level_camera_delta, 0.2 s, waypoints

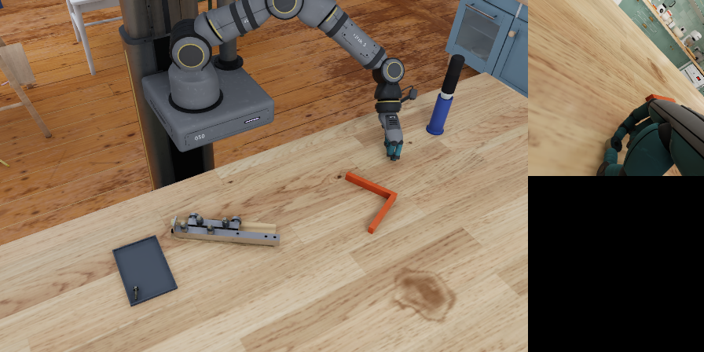R 341 845 951, 0 100 0, 8 0 -100, 5, tips 14 27 90, 15 52 91, 6 37 55. Base. Camera 846, 1 70 72, 100 -1 0

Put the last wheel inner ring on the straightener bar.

R472481479500503500496t500502499i500497499m500500501
